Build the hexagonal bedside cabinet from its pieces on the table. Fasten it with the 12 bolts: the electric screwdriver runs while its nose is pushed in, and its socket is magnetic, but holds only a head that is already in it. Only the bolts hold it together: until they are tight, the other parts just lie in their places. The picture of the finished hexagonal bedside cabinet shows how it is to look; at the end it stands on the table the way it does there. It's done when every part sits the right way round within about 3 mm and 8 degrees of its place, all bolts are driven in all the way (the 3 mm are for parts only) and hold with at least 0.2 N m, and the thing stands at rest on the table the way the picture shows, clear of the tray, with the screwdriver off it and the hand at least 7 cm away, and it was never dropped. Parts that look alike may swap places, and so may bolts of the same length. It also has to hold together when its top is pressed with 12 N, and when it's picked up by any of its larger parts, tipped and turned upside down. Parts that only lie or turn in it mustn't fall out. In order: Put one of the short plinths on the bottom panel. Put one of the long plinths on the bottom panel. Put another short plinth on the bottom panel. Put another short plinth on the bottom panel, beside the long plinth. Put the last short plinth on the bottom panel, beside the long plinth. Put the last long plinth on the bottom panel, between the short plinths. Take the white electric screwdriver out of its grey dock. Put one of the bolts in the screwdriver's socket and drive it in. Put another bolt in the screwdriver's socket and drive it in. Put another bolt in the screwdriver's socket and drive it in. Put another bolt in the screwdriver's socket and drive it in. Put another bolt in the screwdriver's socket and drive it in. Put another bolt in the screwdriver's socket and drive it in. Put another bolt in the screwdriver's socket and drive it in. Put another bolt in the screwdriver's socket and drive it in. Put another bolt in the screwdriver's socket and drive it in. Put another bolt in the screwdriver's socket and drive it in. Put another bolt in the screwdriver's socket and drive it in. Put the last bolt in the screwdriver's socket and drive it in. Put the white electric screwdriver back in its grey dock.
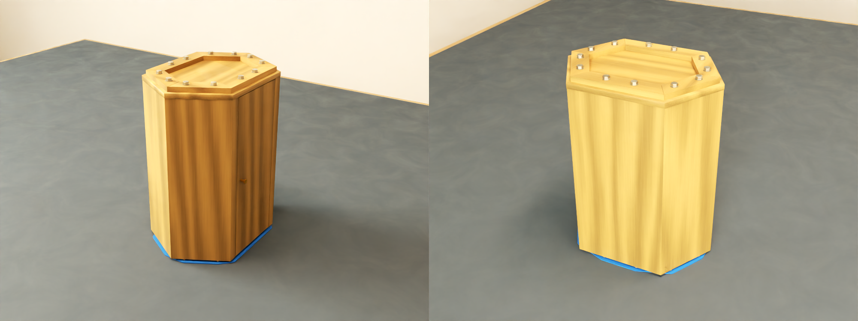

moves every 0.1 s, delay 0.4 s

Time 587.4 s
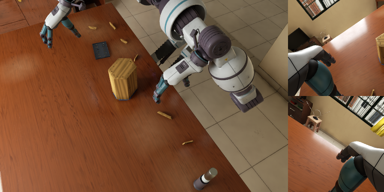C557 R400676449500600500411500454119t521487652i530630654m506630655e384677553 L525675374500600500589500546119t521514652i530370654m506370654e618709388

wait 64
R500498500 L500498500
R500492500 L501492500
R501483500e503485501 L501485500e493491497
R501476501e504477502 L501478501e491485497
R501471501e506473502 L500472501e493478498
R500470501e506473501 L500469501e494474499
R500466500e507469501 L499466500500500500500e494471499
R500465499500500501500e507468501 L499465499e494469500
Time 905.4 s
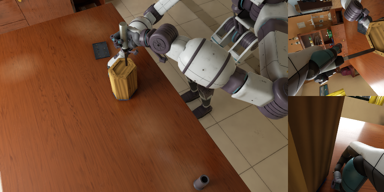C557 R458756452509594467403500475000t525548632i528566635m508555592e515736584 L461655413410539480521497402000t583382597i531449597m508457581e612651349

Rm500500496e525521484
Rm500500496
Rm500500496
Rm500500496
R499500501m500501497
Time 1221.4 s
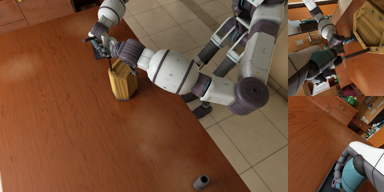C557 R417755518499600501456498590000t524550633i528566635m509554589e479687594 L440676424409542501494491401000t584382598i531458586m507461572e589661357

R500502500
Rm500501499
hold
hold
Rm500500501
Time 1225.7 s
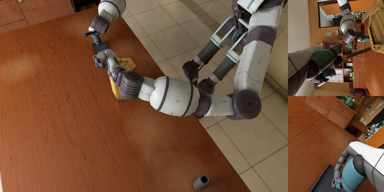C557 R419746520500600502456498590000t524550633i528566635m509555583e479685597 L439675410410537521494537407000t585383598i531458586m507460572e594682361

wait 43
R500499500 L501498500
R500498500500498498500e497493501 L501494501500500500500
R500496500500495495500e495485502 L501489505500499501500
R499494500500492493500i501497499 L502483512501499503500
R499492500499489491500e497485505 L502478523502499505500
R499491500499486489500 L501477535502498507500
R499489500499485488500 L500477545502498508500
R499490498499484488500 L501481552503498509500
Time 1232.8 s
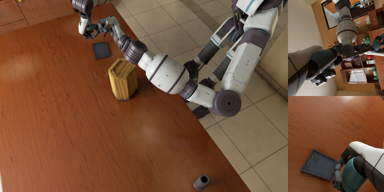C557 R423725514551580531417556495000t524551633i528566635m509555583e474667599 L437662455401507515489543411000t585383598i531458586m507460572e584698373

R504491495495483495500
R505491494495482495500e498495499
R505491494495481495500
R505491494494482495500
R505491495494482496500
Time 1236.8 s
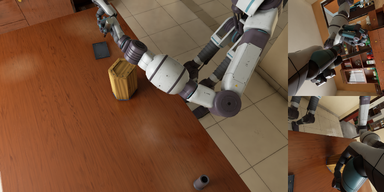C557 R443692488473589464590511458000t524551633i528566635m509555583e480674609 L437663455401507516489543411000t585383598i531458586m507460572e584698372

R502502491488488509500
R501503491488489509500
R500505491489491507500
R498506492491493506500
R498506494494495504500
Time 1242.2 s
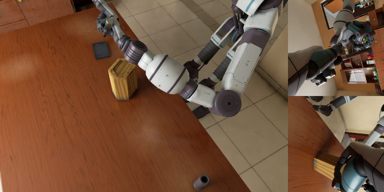C557 R445694477475559423596526489000t524551633i528566635m509555583e485685610 L437663455401507515489543411000t585383598i532458586m507460572e584698373

R499500494
R501499496
R501499497
R501499498
R501499499
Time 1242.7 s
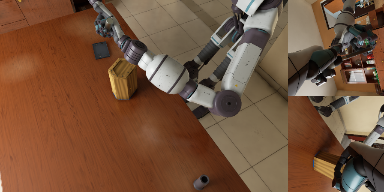C557 R443694474479560423597525492000t524551633i528566635m509555583e483685606 L437663455401507515489543411000t585383598i532458586m507460572e584698373

hold
R501499500
hold
R500499500
R500500499
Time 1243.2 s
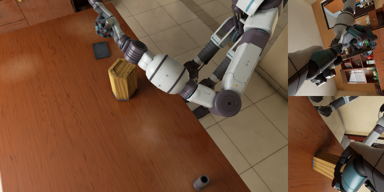C557 R443694473479560423597525492000t524551633i528566635m509555583e482686604 L437663455401507515489543411000t585383598i532458586m507460572e584698373

R500500498
hold
R501500500
R502500501e500497503
R502499502
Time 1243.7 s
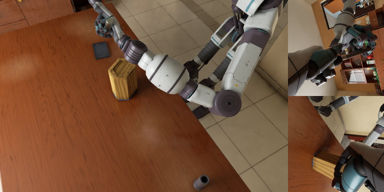C557 R444694472479560423597525492000t524551633i528566635m509555583e482686604 L437663455401507516489543411000t585383598i531458586m507460572e584698373

R500498502500500499500
R499498501500499499500
R498499499501497498500i500497498
R498500498501496498500
R500501498501496498500
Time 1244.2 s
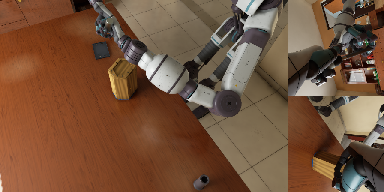C557 R444693473479560423597525492000t524551633i528566635m509555583e482685605 L437663455401507516489543411000t585383598i532458586m507460572e584698373

R502501499501496498500
R502499500501498498500
R501499501t501501499
R500499501500502501500
R499499501499504503500
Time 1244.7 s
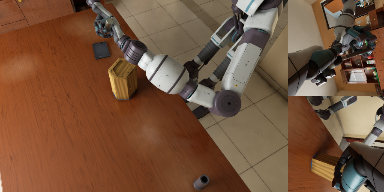C557 R444694472485561423598522498000t524551633i528566635m509555583e481685602 L437663455401507515489543411000t585383598i532458586m507460572e584698373

R499499501498506504500t500501500
R500500500497507505500
R502501499497507505500
R502500500498506504500
R502499501498505503500
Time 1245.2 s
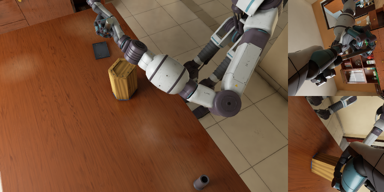C557 R444693472482561423597523496000t525550633i528566634m509555583e481685602 L437663455401507515489543411000t585383598i532458586m507461572e584698373

R501499501499503502500
hold
R499500500
R500501500
hold
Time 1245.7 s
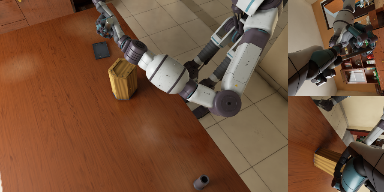C557 R444693472470556423594529484000t525550633i528566634m509555583e484686608 L437663455401507515489543411000t585383598i532458586m507460572e584698373

R500501501
hold
R500501501
hold
hold
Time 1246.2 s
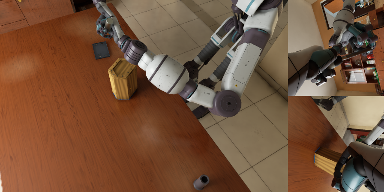C557 R444693472469556423594529484000t525550633i528566634m509555583e484686608 L437663455401507515489543411000t585383598i532458586m507460572e584698373

hold
hold
hold
hold
hold
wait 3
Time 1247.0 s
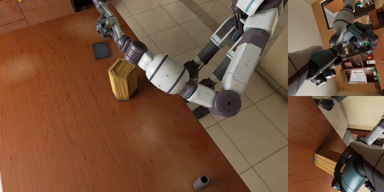C557 R444694472469556423594529484000t524550633i528566635m509555583e484686608 L437663455401506515489543411000t585383598i532458586m507460572e584698373

hold
hold
hold
hold
Rt500501500
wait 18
R500501500i501498499
Rt501500500i500501500
Rt500499500
hold
Rt500498500i500501500
Rt500498500i500502500
Rt500495500i499505500m500500503
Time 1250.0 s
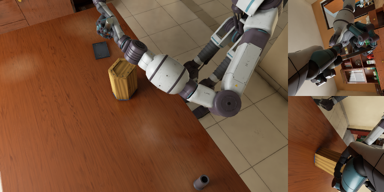C557 R444694472469556423594529484000t525550633i528567635m509555583e484686608 L437663455401507515489543411000t585383598i532458586m507460572e584698373

Rt500495500m500499506
Rm500500507
Ri500502501m500500506
Rm500500503
Rm499500502
R500499501 L500499499
R501498502m500500501 L500498499
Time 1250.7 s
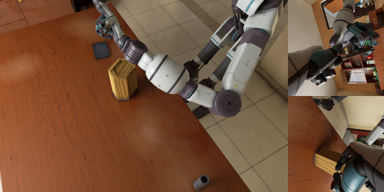C557 R444694472469556423594529484000t524544633i527572635m509554589e484686608 L437663455401507515489543411000t585383598i532458586m507460572e584698373

R502497504499501500500 L501496498500500499500
R503495507 L502494496
R504494508500504500500 L503493493497500498500
R506493508500507501500e505492517 L504492489494500496500
R507494506499511501500 L505491485491500494500
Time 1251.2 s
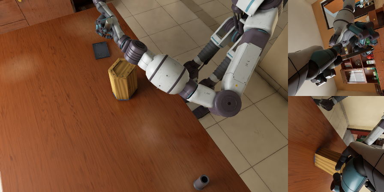C557 R444694473469556423594529484000t524543633i527574636m508554593e485686609 L437662455401507515489543411000t585383598i532458586m507460572e584697373

R507494505497515502500 L506494480487501492500
R508495503496517502500 L506496477485501491500
R508497502495518502500 L505501474483500490500
R508498500494518501500 L503505475483500490500
R508498499492518501500 L502508477483500489500
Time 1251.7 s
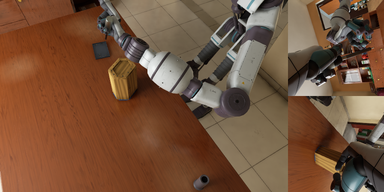C557 R446690477456554428590530468000t524543633i527574636m509554593e488683618 L439659448402515514491533406000t585383598i532458586m507460572e587679362

R509498498491517502500 L501512481484500489500
R509498497490517502500 L501514484485500490500
R510499496488516502500 L501516490488500492500
R509499495487515503500 L501513494491500494500
R509499495486514503500 L500510498494500496500
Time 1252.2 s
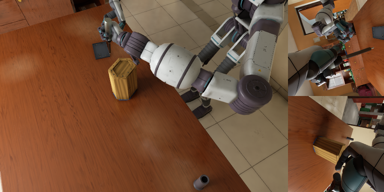C557 R448689477436547439576528441000t524543633i527574636m509554593e493682625 L441663437405531508494508400000t585383598i532458586m507460572e589656356

R509499495484512503500 L500506499497500497500
R509500495483511503500 L500504500
R509501494482509504500
R508501494482508504500
R508502495481506504500
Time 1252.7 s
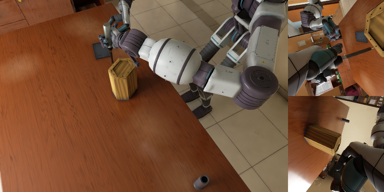C557 R452687475418531451554512417000t524543633i527574636m509554593e501693629 L441670433408540502494491401000t585383598i532458586m507460572e588645355

R507501495481504505500
R506502495481502506500
R506503495481500506500
R506504495481497506500
R506503495482494506500
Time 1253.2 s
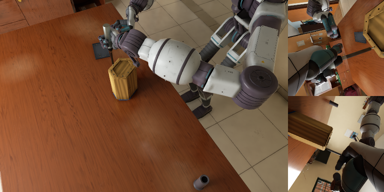C557 R456687473412514454544489411000t524543633i527574636m509554593e514714625 L441671433409541502494491401000t585383598i532458586m507460572e588645355

R505503495483492506500
R505503494485490506500
R504502494486488507500
R503501495488486507500
R503502495491484506500
